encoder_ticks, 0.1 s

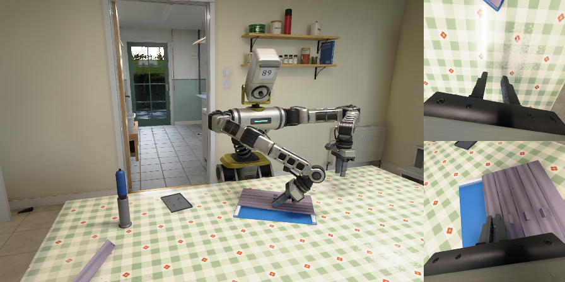R joints 86 -11 -121 42 -77 111 170, 451 -86 31, -36 -61 -70, -86 51 0, 7. L joints 102 63 -104 113 -86 85 -51, 401 270 111, 0 0 -100, -98 18 0, 31. Torso joints 324. Base. Camera 1320 -600 554, -93 26 -25, 27 96 0
3021,1924,667,2521,1173,3314,3983,7,3208,2760,864,3339,1067,3013,1473,31,324,0,0,2048

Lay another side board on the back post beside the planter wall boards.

3018,1922,666,2519,1173,3312,3983,0,3208,2759,864,3338,1067,3014,1473,31,324,0,0,2048
